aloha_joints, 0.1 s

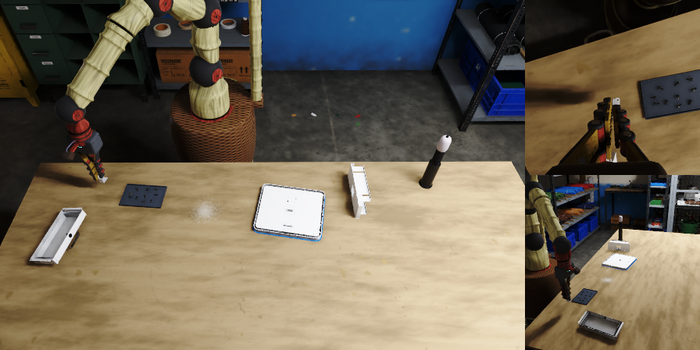R joints 40 -7 56 76 0 55 153, 440 -345 848, 0 0 -100, 23 97 0, 1. Torso joints 61. Base. Camera 1372 217 1893, -66 0 -75, 0 100 0
[0.705, -0.118, 0.976, 1.318, 0.009, 0.962, 2.668, 0.01, 0.061, 0.000, 0.000, 0.000]

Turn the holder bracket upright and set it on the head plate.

[0.705, -0.120, 0.973, 1.318, 0.009, 0.967, 2.667, 0.00, 0.061, 0.000, 0.000, 0.000]
